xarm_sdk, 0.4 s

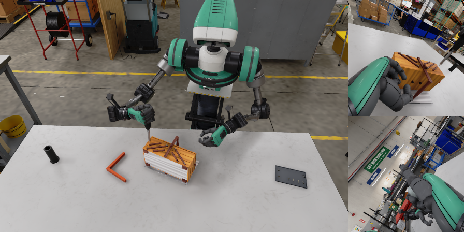R 547 -174 387, -60 77 22, 80 60 10, 0, tips 68 95 79, 22 33 71, 5 30 61, -11 28 57, -27 37 68. L 496 15 167, -1 -89 -46, -100 3 -4, 4, tips 18 -33 107, 18 -61 108, 7 -43 74, -10 -40 66, -21 -39 60. Base. Camera 1273 101 1053, -70 -19 -69, -26 97 -1
right.set_servo_cartesian([546.6, -174.2, 387.3, 23.6, -75.9, -75.9])
right.set_gripper_position(0)
right.move_thumb(67.7, 94.6, 79.1)
right.move_index(21.9, 33.2, 70.9)
right.move_middle(5.1, 29.8, 60.9)
right.move_ring(-10.8, 28.2, 57.5)
right.move_little(-27.4, 36.5, 68.5)
left.set_servo_cartesian([496.0, 15.1, 166.8, -174.5, -62.7, -96.6])
left.set_gripper_position(35)
left.move_thumb(17.6, -32.9, 106.6)
left.move_index(18.0, -60.7, 107.8)
left.move_middle(6.7, -43.1, 74.2)
left.move_ring(-9.9, -40.5, 66.1)
left.move_little(-20.8, -38.7, 59.7)
base.move(0.0, 0.0, 0.0)

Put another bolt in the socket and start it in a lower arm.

right.set_servo_cartesian([546.1, -172.8, 384.8, 24.3, -76.1, -76.6])
right.move_thumb(64.4, 95.7, 79.5)
right.move_index(22.3, 35.0, 63.7)
right.move_middle(5.1, 33.1, 57.4)
right.move_ring(-10.9, 30.0, 52.8)
right.move_little(-27.6, 37.0, 64.3)
left.set_servo_cartesian([495.7, 15.3, 166.9, -174.4, -62.7, -96.7])
left.move_thumb(17.6, -33.0, 106.6)
left.move_index(17.9, -60.5, 107.3)
left.move_middle(6.6, -43.2, 74.4)
left.move_little(-21.1, -39.1, 59.3)
base.move(0.1, 0.0, 0.0)
